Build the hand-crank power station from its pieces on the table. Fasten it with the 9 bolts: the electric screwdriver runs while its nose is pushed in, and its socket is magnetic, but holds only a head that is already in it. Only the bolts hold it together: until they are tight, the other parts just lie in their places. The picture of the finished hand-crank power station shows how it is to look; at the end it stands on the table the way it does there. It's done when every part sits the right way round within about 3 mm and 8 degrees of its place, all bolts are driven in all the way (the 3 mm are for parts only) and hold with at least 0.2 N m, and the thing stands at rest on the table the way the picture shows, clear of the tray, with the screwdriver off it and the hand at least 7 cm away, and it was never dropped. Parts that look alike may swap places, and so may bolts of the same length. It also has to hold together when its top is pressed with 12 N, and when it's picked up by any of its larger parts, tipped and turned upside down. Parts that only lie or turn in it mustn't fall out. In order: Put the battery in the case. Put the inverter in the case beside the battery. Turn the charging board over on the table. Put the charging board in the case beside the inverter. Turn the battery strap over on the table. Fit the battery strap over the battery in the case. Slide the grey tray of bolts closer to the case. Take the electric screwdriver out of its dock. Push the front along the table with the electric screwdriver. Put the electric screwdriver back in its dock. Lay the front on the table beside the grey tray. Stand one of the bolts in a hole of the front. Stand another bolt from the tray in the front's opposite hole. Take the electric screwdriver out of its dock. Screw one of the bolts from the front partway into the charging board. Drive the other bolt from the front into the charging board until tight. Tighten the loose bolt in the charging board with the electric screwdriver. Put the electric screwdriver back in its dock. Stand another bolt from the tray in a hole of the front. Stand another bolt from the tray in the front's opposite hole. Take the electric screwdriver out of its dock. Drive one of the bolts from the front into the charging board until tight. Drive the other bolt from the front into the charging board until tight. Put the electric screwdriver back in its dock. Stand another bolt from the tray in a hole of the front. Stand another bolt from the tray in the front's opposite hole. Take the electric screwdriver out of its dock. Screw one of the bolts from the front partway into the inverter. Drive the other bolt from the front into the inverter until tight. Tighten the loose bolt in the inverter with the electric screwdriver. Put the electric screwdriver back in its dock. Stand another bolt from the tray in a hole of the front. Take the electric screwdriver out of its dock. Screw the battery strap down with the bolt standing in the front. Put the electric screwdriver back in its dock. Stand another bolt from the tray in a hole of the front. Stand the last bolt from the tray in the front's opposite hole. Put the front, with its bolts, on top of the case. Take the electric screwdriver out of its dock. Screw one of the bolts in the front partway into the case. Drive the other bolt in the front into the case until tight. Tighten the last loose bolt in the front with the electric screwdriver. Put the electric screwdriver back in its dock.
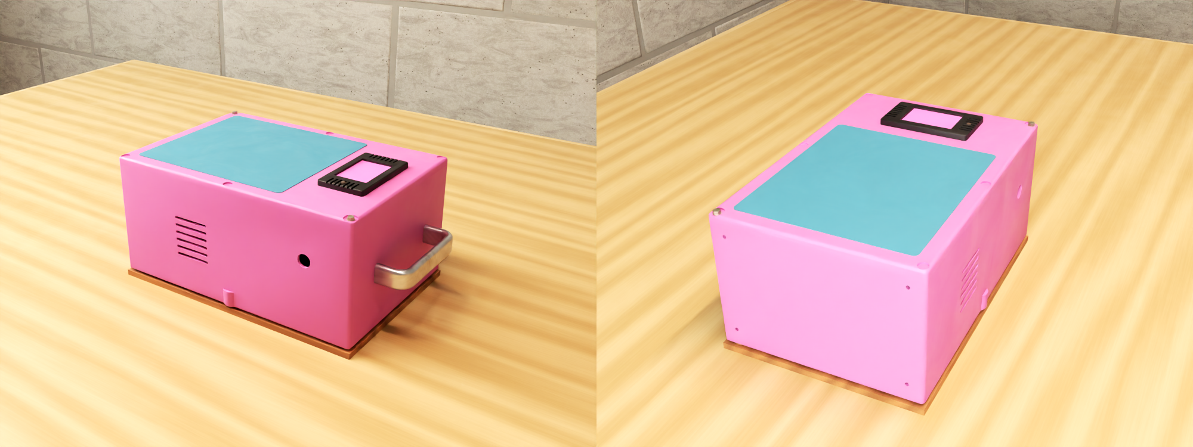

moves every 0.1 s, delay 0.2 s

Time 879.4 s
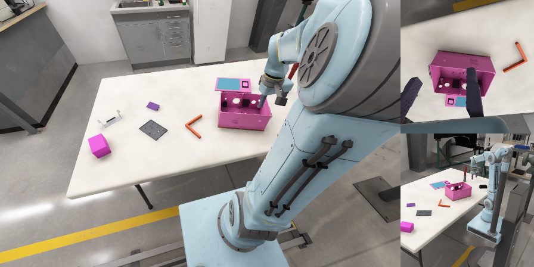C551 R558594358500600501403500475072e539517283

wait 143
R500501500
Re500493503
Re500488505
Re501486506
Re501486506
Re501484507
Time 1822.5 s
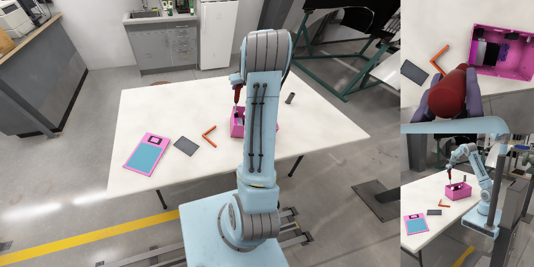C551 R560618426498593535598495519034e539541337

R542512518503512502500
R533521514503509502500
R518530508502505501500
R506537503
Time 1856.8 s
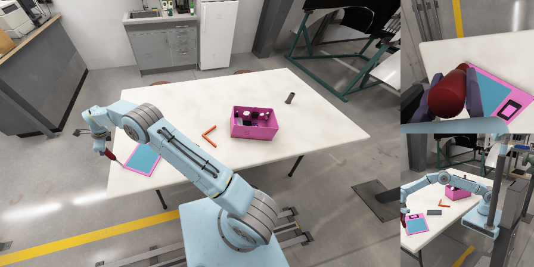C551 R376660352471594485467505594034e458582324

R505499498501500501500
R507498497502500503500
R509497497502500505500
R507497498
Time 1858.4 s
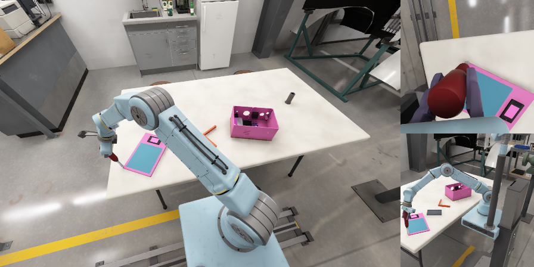C551 R382658349459591490467496594034e467569326

R500495500
R500494499
R500493499
R500491499
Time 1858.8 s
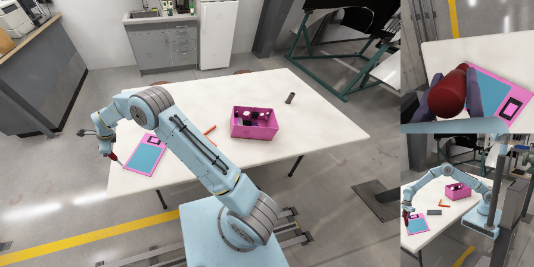C551 R382655349459591490467496594034e468568326

R501490500
R504491501
R506493502
hold
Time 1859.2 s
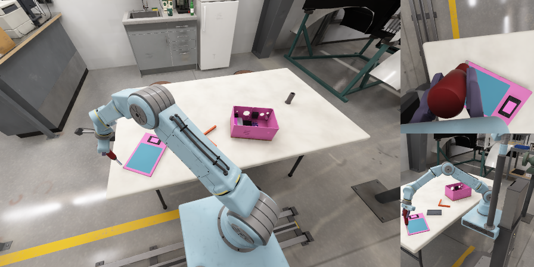C551 R383652349459591490467496594034e469565325

hold
hold
hold
hold
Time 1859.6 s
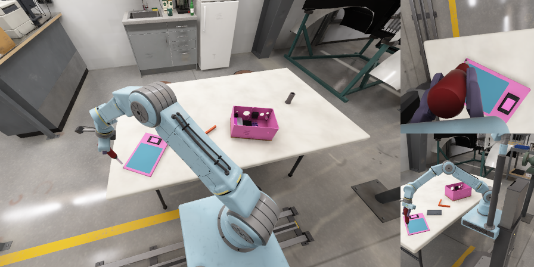C551 R384651350459591490467496594034e469565325

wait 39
R503501499
R506503498500500501500
R507506498
R505508499
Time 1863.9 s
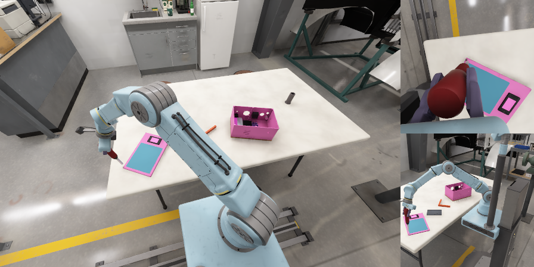C551 R385652349459590490467496594034e470564325

R502507500
hold
hold
hold
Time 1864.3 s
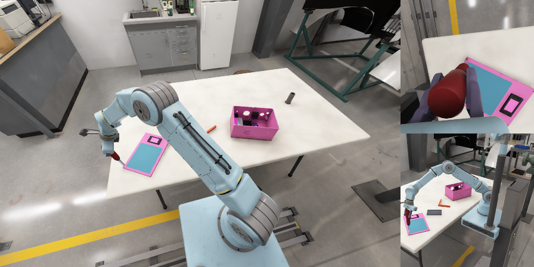C551 R386655349459590490467496594034e470565326

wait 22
R499500499
R496501498
R494502497
R494502497
R495501498
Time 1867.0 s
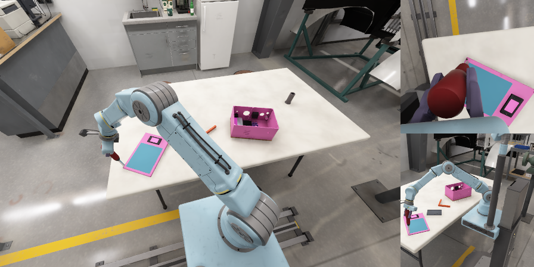C551 R385655348459590490467496594034e469566326

R498501499
R500502500
hold
R500499500
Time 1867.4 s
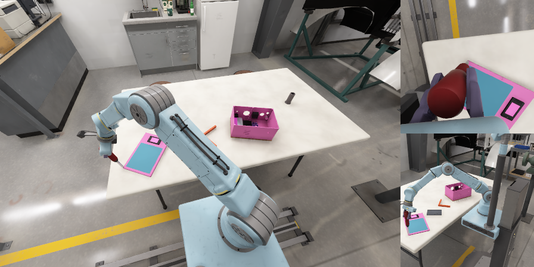C551 R383656348459590490467496594034e468567325

hold
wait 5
R500500500
R501501500
R501501500
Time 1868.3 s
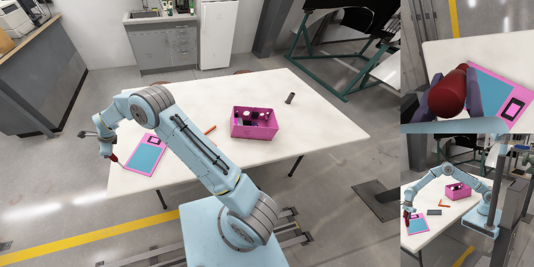C551 R383657348459590490467496594034e468567325

R500501500
hold
R500501500
hold
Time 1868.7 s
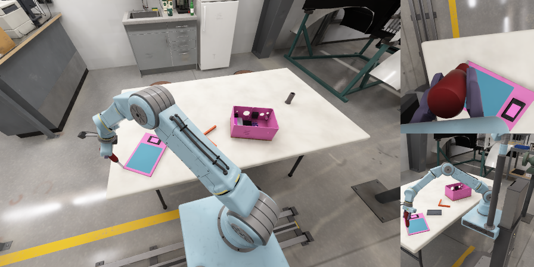C551 R383657348459590490467496594034e468567326

hold
hold
hold
hold
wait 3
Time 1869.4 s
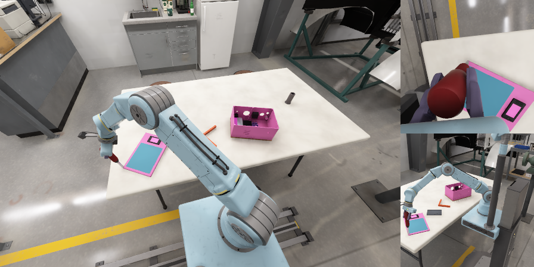C551 R383658348459591490467496594034e468567326

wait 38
R500500500500497500500
R499500500500490500500
R499501499500486499500
R498501496500484499500
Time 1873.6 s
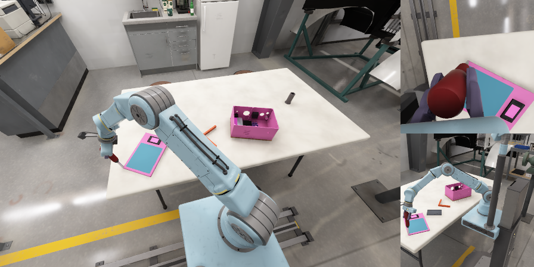C551 R383658348460591487461496592034e468569327

R499500495500484500500
R500500499500484500500
R500499500499484500500
R497499498500485500500
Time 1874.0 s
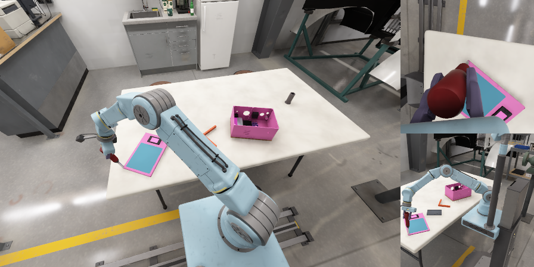C551 R383658346465591478440496580034e467573330

R497499497500484499500
R500500496500484499500
R502500498500485500500
R500500499500485500500
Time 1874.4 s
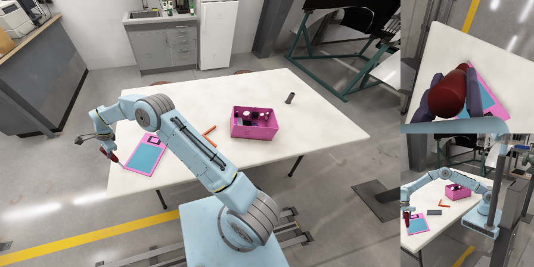C551 R383658345472591470423497563034e466578332

R498500498500484499500
R499500495500484499500
R501500496500488500500
R501500499500494500500
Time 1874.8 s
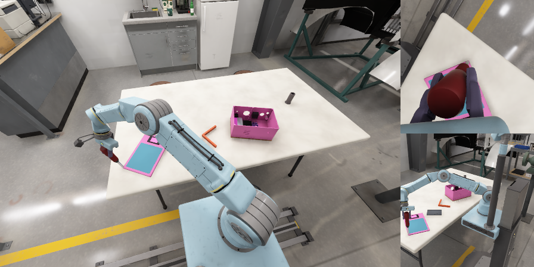C551 R382658344481592464410498544034e463584332

R500500501
hold
hold
hold
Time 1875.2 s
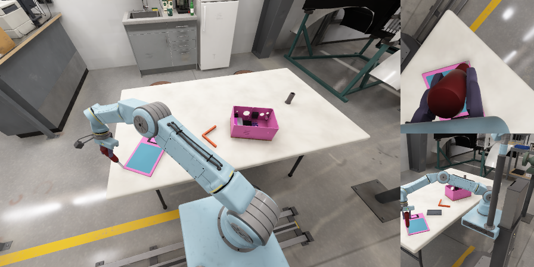C551 R382658344483591463408498539034e462585332

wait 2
R500500501500501500500
R499500502500507500500
R498500503500513500500e506492503
R500500502501515501500
R503500501501516501500
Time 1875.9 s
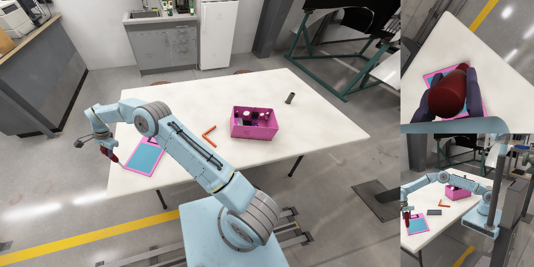C551 R382658345479591465412499548034e463584332

R502500503500516501500
R501500505500516500500
R500500504500516499500
R500500501501516500500
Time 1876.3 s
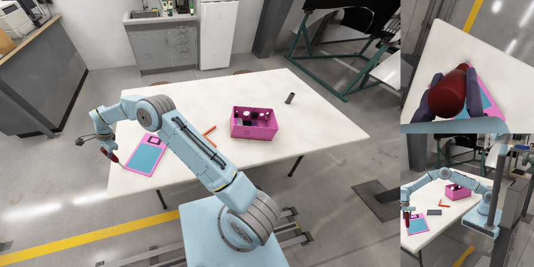C551 R382658346470591471426497567034e467578332

R502500502501516500500
R503499504500515500500
R502499504500515500500
R500500503500516500500
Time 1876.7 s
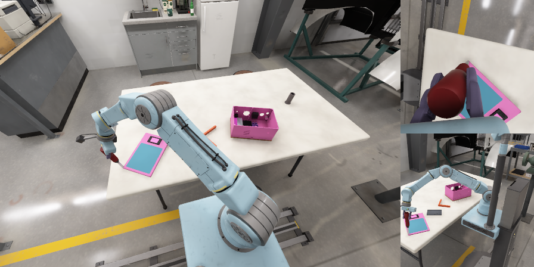C551 R383658347463591479444496583034e468573330

R501500501501516500500
R504500501501515500500
R503500501500509500500
hold
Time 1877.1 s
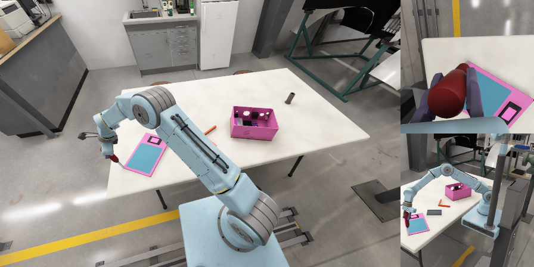C551 R384658348458590489465495594034e468568327

R499499501
hold
hold
hold
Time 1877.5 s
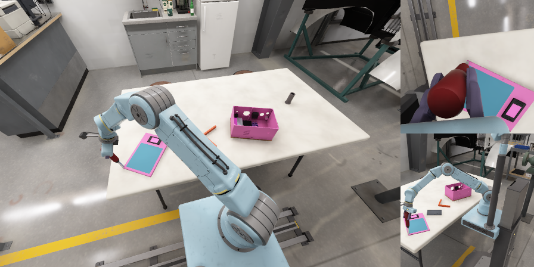C551 R384658348459590490468496595034e468568326

hold
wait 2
R500500500
R500501500
hold
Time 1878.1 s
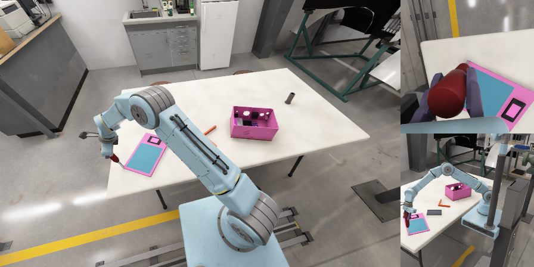C551 R384659348459590490468496594034e468568326

hold
hold
hold
hold
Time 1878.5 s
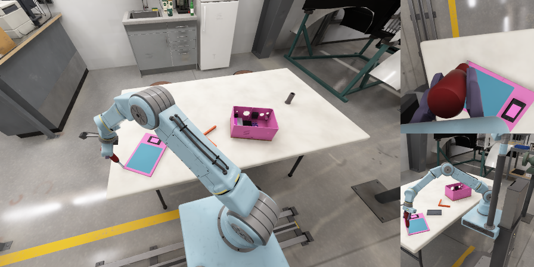C551 R384659348459590490468496594034e468568326

hold
hold
hold
hold
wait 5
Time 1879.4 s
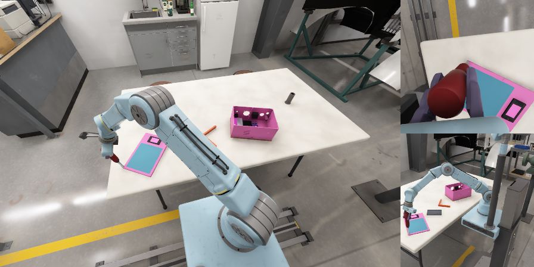C551 R384659348459590490468496594034e468568326

hold
hold
hold
hold
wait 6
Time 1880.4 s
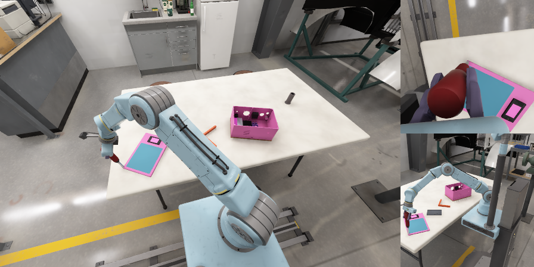C551 R384659348459590490468496594034e468568326

hold
hold
hold
hold
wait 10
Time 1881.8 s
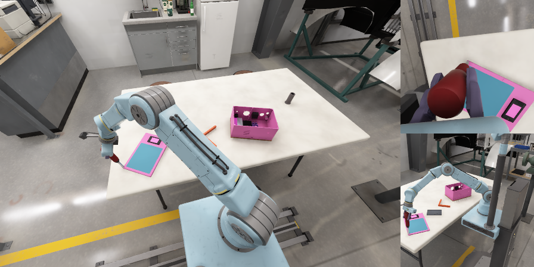C551 R384659348459590490468496594034e468568326

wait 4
R500499500
R500498500
R500496500
R501495499
R501494499
R500494500
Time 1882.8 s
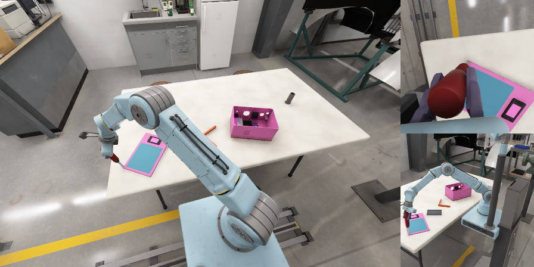C551 R384658348459590490467496594034e468567326

R499494500
R500494500
R501492500
R501490500
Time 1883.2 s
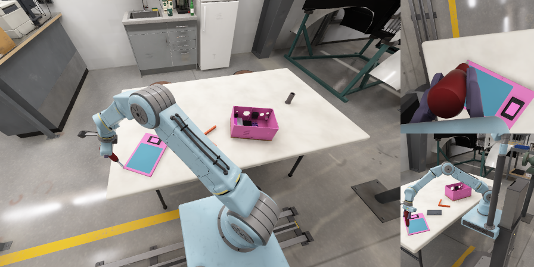C551 R384656348459590490468496594034e468566325

R502490501
R505491502
R507493503
hold
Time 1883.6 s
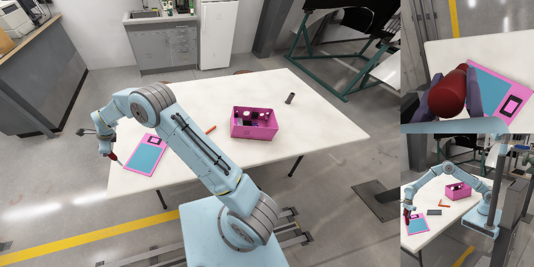C551 R384652348459590490468496594034e470564325

hold
hold
hold
hold
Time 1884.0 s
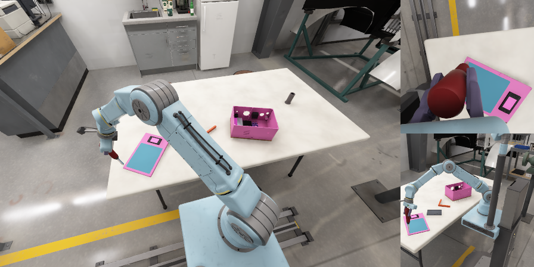C551 R386651349459590490468496594034e471563325

hold
hold
hold
hold
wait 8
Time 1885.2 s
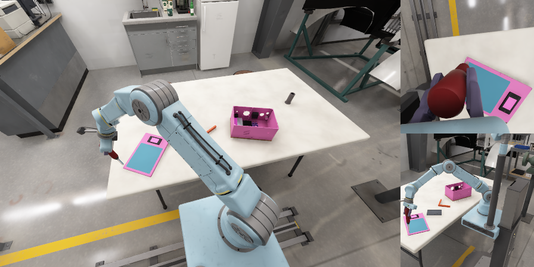C551 R386651349459590490468496594034e471563325

hold
hold
hold
hold
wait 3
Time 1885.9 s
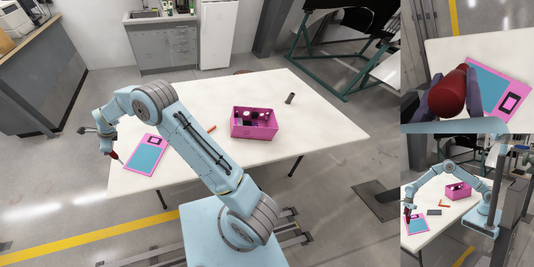C551 R386651349459590490468496594034e471563325

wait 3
R500492500e503498500
R500480500
R501466501
R502455502
